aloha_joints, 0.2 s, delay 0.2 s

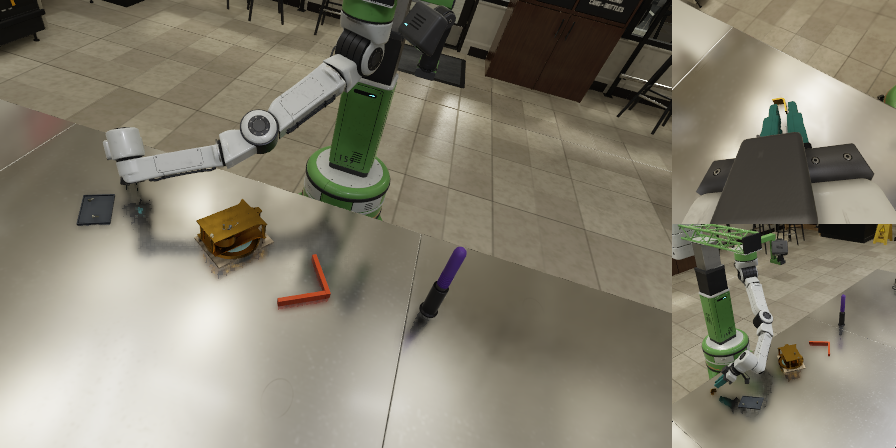R joints 25 60 66 35 -106 -74 91, 658 -574 56, -55 -54 -64, -70 72 0, 13. Torso joints 364. Base. Camera 1519 195 846, -73 -9 -68, -27 95 17
[0.440, 1.054, 1.144, 0.617, -1.842, -1.287, 1.592, 0.14, 0.364, 0.000, 0.000, 0.000]

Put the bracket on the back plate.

[0.495, 1.029, 1.125, 0.534, -1.843, -1.256, 1.661, 0.14, 0.364, 0.000, 0.000, 0.000]
